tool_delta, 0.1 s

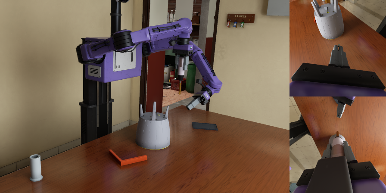R 204 240 1536, 0 100 0, 80 0 -60, 36. L 270 471 1579, -73 53 -43, -33 28 90, 2. Base. Camera 619, 1 26 97, 100 -4 0

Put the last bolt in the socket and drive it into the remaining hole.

R500500499500500500489 L519494509511509480503
